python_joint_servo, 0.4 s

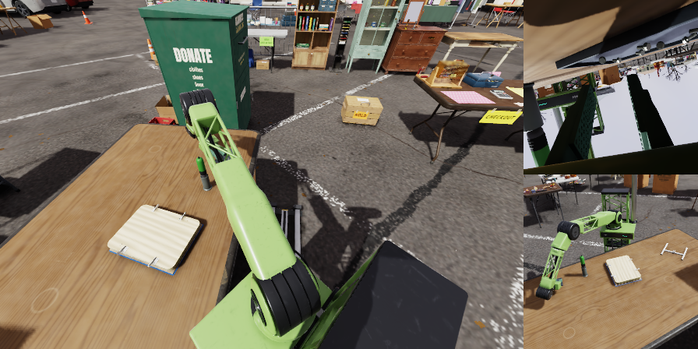R joints 17 71 65 -20 108 -16, 817 -319 36, -91 -7 -40, 8 -100 0, 36. Torso joints 626. Base. Camera -2 138 790, 51 -49 -71, -70 -72 0
arm.servo_j([0.299, 1.235, 1.131, -0.357, 1.880, -0.274])
arm.gripper.move(0.036)
torso.move(0.626)
base.move(0.000, 0.000, 0.000)

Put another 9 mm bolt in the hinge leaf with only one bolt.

arm.servo_j([0.296, 1.251, 1.129, -0.366, 1.865, -0.278])
arm.gripper.move(0.013)
